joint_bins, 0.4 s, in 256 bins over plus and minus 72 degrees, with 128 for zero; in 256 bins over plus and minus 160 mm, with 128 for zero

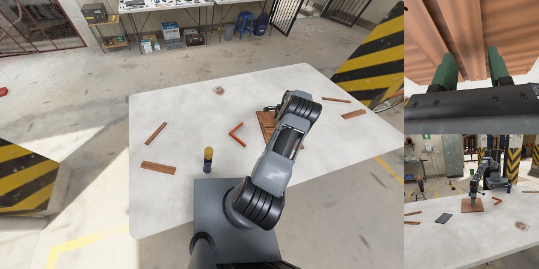R joints 34 62 62 -6 52 62, 554 -347 54, 0 -11 -99, 100 -2 0, 48. Torso joints 478. Base. Camera 11 164 734, 55 -2 -83, -3 -100 0

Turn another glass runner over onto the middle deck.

117 114 148 135 126 138 62 128 128 128 128
